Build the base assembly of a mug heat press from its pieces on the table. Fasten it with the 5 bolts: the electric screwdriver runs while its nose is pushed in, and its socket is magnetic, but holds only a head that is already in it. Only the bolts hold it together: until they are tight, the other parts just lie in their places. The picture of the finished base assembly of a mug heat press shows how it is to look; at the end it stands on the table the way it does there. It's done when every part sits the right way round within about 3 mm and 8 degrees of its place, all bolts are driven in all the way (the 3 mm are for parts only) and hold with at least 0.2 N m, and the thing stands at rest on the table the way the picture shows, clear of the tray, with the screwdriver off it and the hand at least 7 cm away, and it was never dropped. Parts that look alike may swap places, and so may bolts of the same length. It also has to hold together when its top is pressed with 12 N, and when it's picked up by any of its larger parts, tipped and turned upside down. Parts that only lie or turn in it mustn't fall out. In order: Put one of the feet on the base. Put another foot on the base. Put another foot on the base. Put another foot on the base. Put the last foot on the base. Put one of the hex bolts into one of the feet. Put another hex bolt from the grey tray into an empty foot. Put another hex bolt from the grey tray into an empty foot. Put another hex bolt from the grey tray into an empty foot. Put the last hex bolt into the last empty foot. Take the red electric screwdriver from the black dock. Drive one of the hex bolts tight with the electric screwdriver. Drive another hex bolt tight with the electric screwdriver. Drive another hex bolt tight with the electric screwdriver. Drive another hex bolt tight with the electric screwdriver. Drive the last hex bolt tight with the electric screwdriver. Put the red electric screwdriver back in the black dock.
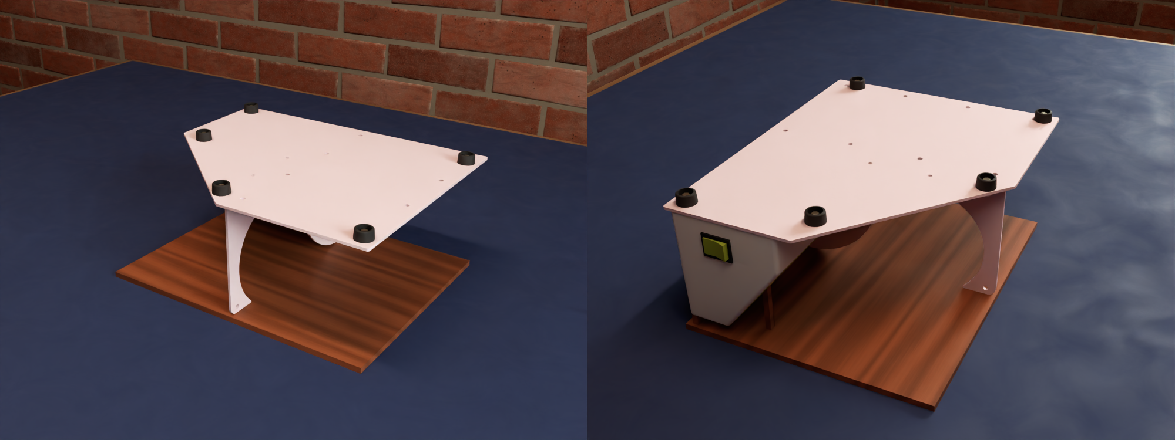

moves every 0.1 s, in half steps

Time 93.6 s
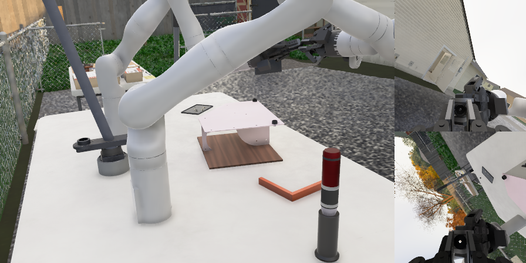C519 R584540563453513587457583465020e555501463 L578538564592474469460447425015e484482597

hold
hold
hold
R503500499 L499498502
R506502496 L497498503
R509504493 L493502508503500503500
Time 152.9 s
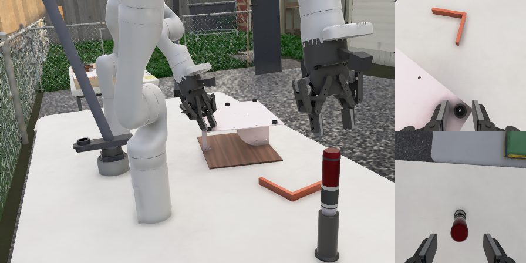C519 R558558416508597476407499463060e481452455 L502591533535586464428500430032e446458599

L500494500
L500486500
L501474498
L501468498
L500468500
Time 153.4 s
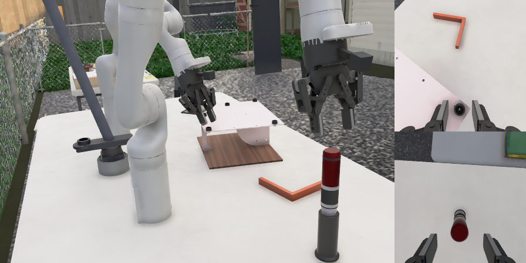C519 R558558416508597476407499463060e481452455 L502585533535586464428501430032e443457602

L499476502
hold
L500494500
L500500500
hold
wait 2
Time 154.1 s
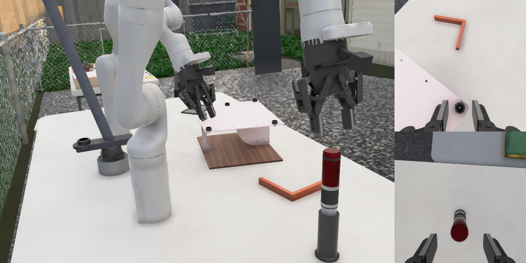C519 R558558416508597476407499463060e481452455 L502583533535586464428500430032e442456604

hold
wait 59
L499500502500498500478
L499500508499496502500
L500498517499490502500
L500496532499482504500
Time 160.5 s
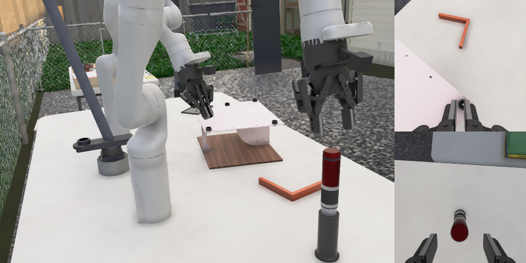C519 R558558416508597476407499463060e481452455 L502583536536587466432499427009e441455604

L496496542497478507500
L498494553496470509500
L499494558496466509500
L497496561496464509500
L497494561496466509500
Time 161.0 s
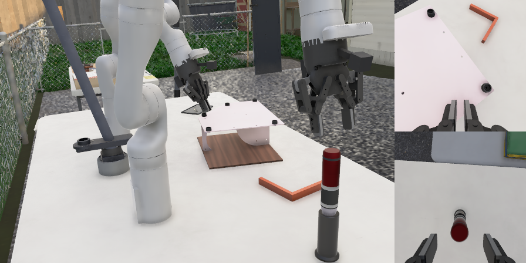C519 R558558416508597476407499463060e481452455 L502581550538589473456491410009e434453609

L495492561496466511500
L496492563496464511500
L495492562496464509500
L495496562496464509500
L495498562496466509500
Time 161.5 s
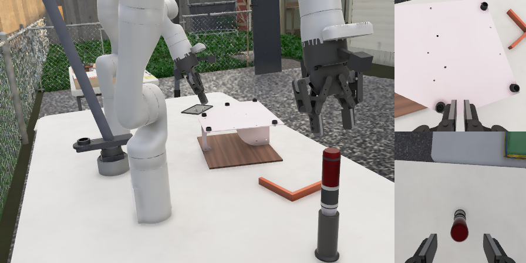C519 R558558416508597476407499463060e481452455 L501579567537591481489484402009e427451615

L496502565496464509500
L496502563495464507500
L495504561495464507500
L498504559495464507500
L498504559496464509500
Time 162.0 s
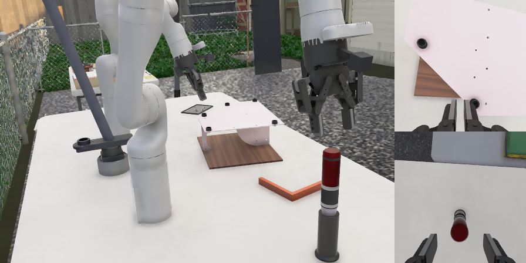C519 R558558416508597476407499463060e481452455 L500580583535593489523480405009e423450620

L495504561496464509500
L497502561495466507500
L496502563495464507500
L496504563495464507500
L496506563495464507500
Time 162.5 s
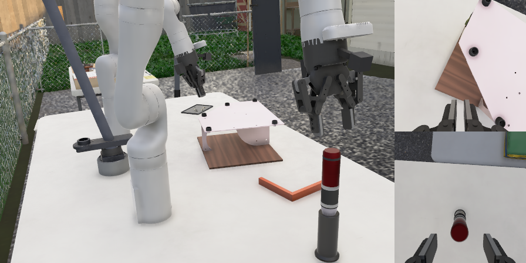C519 R558558416508597476407499463060e481452455 L500581598532595495552478417009e421450623

L495508562495464507500
L496510563495464507500
L497510561495464507500
L497510561496464505500
L497510561496464505500
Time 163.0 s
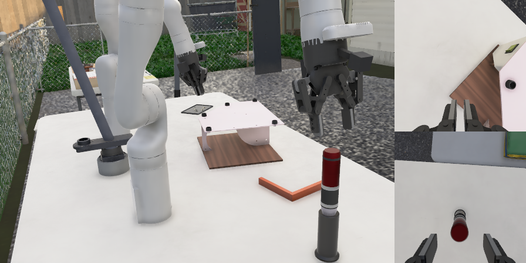C519 R558558416508597476407499463060e481452455 L499583616527596500579478443009e422450623

L495510561496464505500
L497506561496464505500
L495506561495464507500
L497508561496464505500
L497510561496464505500
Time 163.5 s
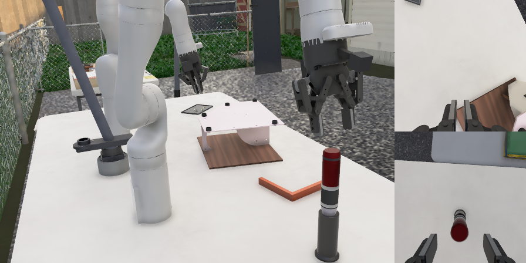C519 R558558416508597476407499463060e481452455 L499585633522598504594480474009e426450623

L497512561496464505500
L495512561496464505500
L495510561496464505500
L497510561496464505500
L495512561497464503500e540508497
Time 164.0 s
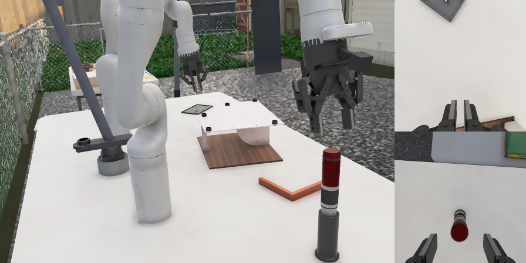C519 R558558416508597476407499463060e481452455 L498588650515599506598484508009e435452623

L493514560495464502500
L495512561495464502500
L493512560496464505500
L493514560496464505500
L496514559496464505500
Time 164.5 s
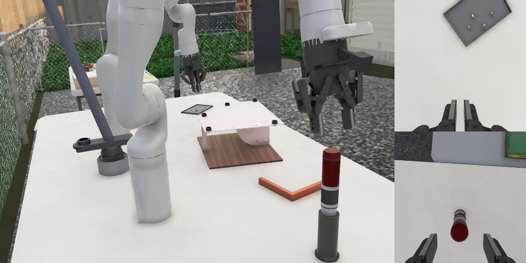C519 R558558416508597476407499463060e481452455 L497592666510599506590488541009e446455624

L495516561496464505500
L495518561497464503500
L495518561497462503500
L496520559497464503500
L498522559495464502500
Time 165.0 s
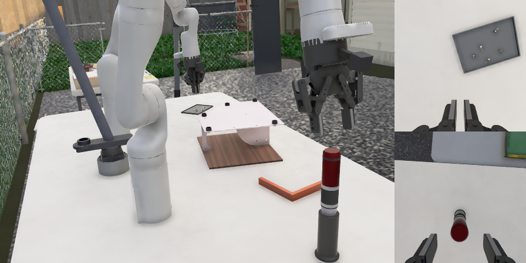C519 R558558416508597476407499463060e481452455 L496597683505600505572493569009e461461630

L498522559495464502500
L497522561497464503500
L498522559496464505500
L498524559496464505500
L498528555497468503500
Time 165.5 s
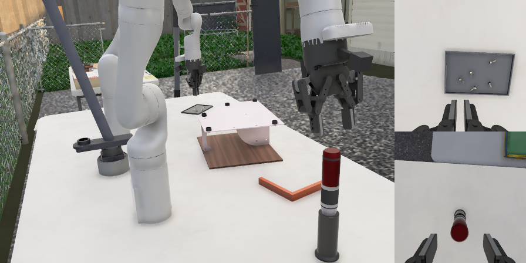C519 R558558416508597476407499463060e481452455 L495603700500600502545499589009e475470640

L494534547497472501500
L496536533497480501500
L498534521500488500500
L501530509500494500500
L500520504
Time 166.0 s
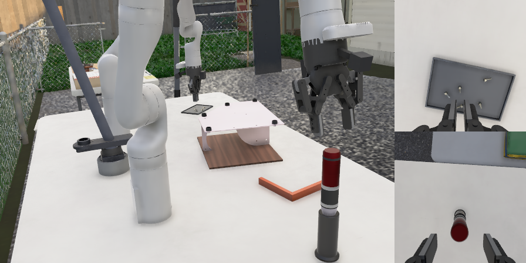C519 R558558416508597476407499463060e481452455 L495612706499600500532501595009e482478649

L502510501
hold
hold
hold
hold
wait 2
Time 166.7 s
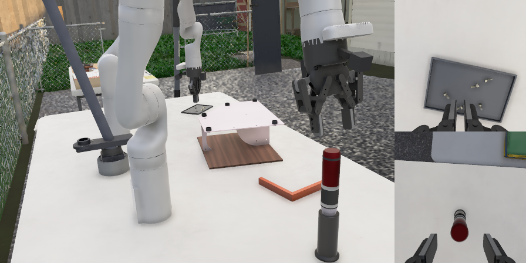C519 R558558416508597476407499463060e481452455 L495613706499600500532500595009e483479649

hold
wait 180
L502498501500498500500
L507496503500494500500
L514490508500488500500
L522486511500482500500
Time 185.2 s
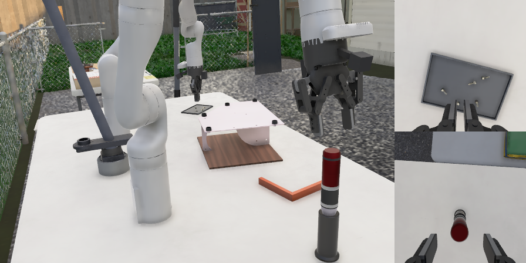C519 R558558416508597476407499463060e481452455 L497611708499600500526500597009e484479649

L526482515500478500500
L532480517500474500500
L531486519500474500500
L528496516500478500500
L519510512500482500500
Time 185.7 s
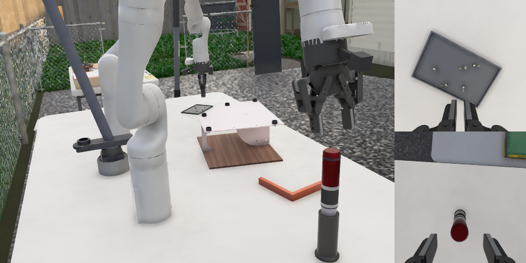C519 R558558416508597476407499463060e481452455 L504608712499600500504500600009e488483647

L512520507500490500500
L505524504500496500500
L500518504
L499512502
hold
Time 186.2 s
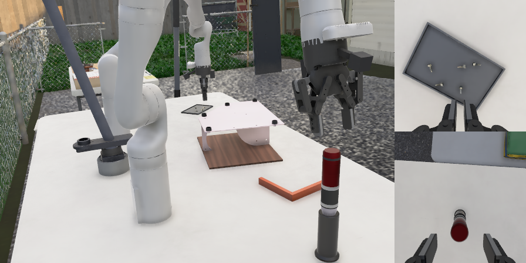C519 R558558416508597476407499463060e481452455 L505613713499600500501500600009e491486649

hold
L500500500
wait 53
L496504500
L491508501
L486516503
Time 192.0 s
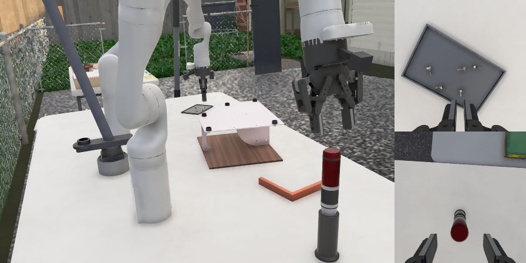C519 R558558416508597476407499463060e481452455 L504614713499600500501500600009e491487649

L484524502500502500500
L482530502
L486530499500502500500
L489526500500502500500
L494520500
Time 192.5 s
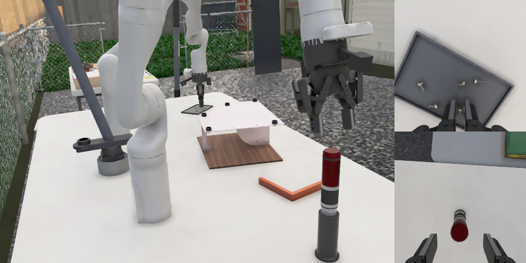C519 R558558416508597476407499463060e481452455 L500621714499600500503500600009e492489653

L498514499
L503512499e509510499
L502508501
L500506500
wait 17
L500504500500500500491
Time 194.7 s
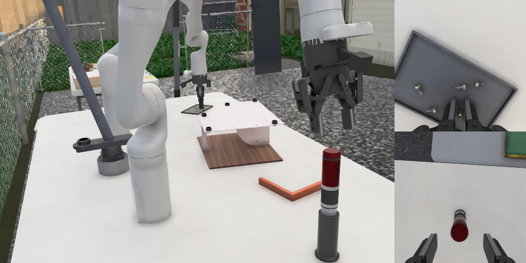C519 R558558416508597476407499463060e481452455 L500623713499600500503500600009e493490653

hold
hold
hold
L501498498
hold
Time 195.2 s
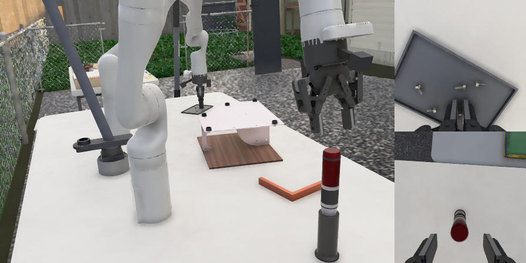C519 R558558416508597476407499463060e481452455 L500623713499600500503500600006e493490653

hold
L499504502
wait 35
L500502500
L500494500
L500484500
L501468496500502500500
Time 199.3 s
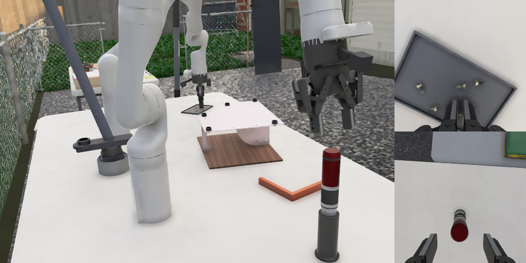C519 R558558416508597476407499463060e481452455 L500621713499600500503500600006e492489653

L502456490499506504500
L505448476497512507500
L507448462493518512500
L510452448492522516500
L510460437491528518500
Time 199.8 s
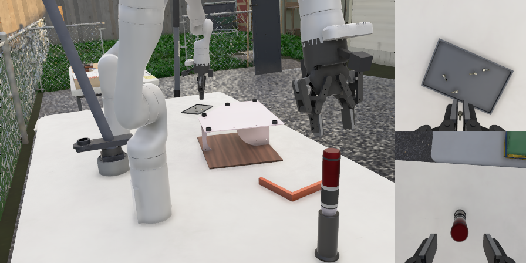C519 R558558416508597476407499463060e481452455 L502609705491600497515505599006e490484644

L511464429492530520500
L511464429491530522500
L514466428493532523500
L512468427493532523500
L512470425497530523500
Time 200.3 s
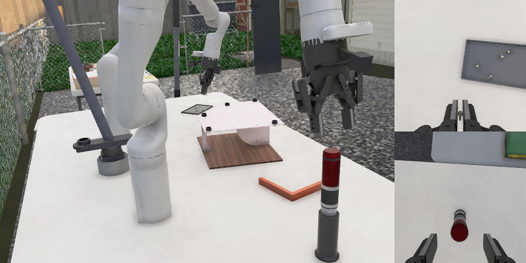C519 R558558416508597476407499463060e481452455 L505599686472596496541516590006e491483630

L512472427502530522500
L513474423501532524500
L513474423503530525500
L513474423506530524500
L515474424508530523500
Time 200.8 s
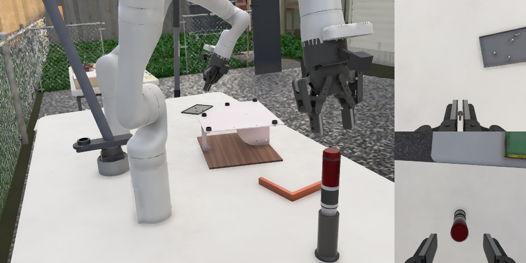C519 R558558416508597476407499463060e481452455 L508592666453588509560524576006e491485611

L518476423511530522500
L516480422512530520500
L516480422514530519500
L516480422517530517500
L516482422518530516500
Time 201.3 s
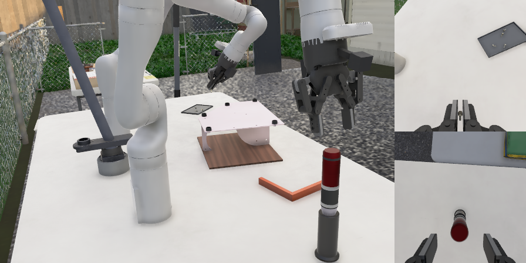C519 R558558416508597476407499463060e481452455 L512586645445577534575527561006e489489590

L516484422520530514500e481534413
L516484422522528511500
L516484420523528507500
L518484421524528505500
L516486420525530503500
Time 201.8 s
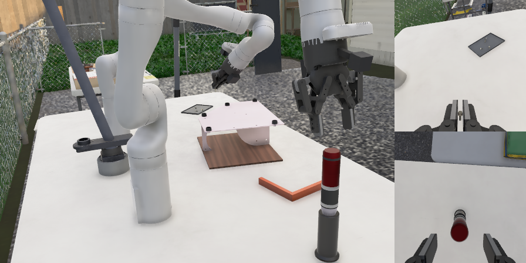C519 R558558416508597476407499463060e481452455 L516581624452563562587523544006e481498569

L516488422525530501500
L518492423524528499500
L518494423525526497500
L521496420524526493500
L520500417523528490500
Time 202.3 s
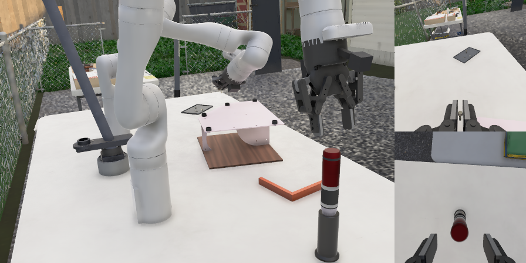C519 R558558416508597476407499463060e481452455 L521578603473547584596512524006e470509550

L517504419522526487500
L515512429520524488500
L514520443516520491500
L511526466511512494500
L507530483506508496500
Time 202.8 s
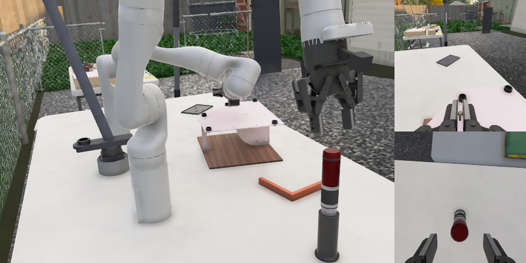C519 R558558416508597476407499463060e481452455 L525582586494534594600501506006e461522538

L504524495503504499500
L500518500
L501510503
hold
hold
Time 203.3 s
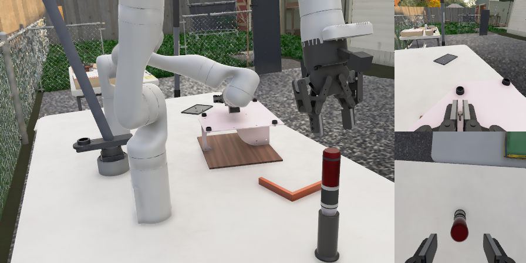C519 R558558416508597476407499463060e481452455 L526586586496532595600500505006e461525537

hold
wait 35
L499500502
L499500508
L500500517
L498500532
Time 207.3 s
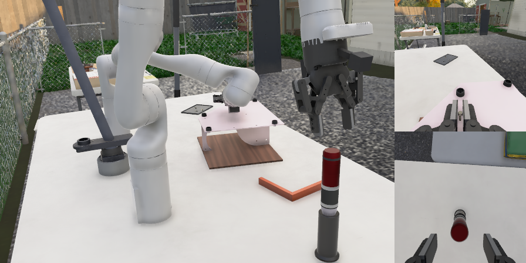C519 R558558416508597476407499463060e481452455 L525586588495532594600500505006e461524537

L498498544498500499500
L498498549
L499500547
L497502540
L499504530
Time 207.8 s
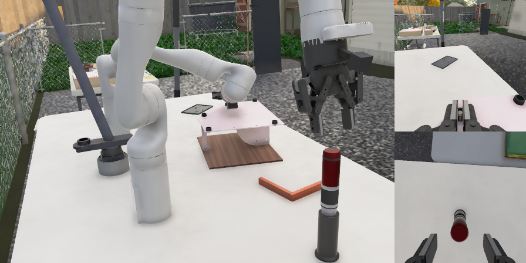C519 R558558416508597476407499463060e481452455 L525586600495533594600500505006e460519538

L500506517
L499508508
L499508502
L499506502
hold
